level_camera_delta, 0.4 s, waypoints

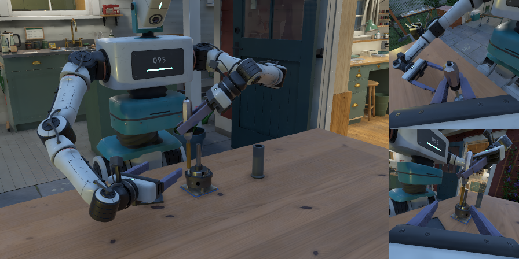R -101 430 982, 43 6 90, 90 0 -43, 100. L -43 329 1062, -77 64 -3, -4 0 100, 30. Base. Camera 540, 0 30 95, 100 1 0

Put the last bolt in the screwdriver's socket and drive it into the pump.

R500500500 L501502500500500500470 B500500500
